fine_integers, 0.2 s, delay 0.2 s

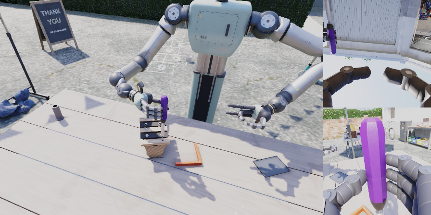R 611 -124 304, 34 94 1, 94 -34 1, 21, tips 0 -21 145, 23 18 146, 0 18 146, -23 18 146. L 510 223 262, 78 -63 -2, 63 78 1, 16, tips 0 17 129, 23 -102 130, 0 -16 131, -23 -102 129. Base. Camera 1213 66 807, -75 -24 -61, -33 94 3
61069,-12426,30430,-14489,-10262,-14727,2147,0,-2132,14458,2303,1802,14587,0,1785,14634,-2303,1771,14623,51016,22257,26226,5406,15257,-5202,1568,0,1747,12905,2303,-10210,12952,0,-1591,13121,-2303,-10243,12940,0,0,0

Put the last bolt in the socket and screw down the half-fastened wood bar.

61031,-12157,29034,-14486,-10257,-14729,656,0,937,12956,2303,91,13975,0,19,13951,-2303,50,13921,51014,22255,26226,5403,15257,-5204,1579,0,1744,12911,2303,-10238,12926,0,-1602,13114,-2303,-10236,12948,-17,3,-1
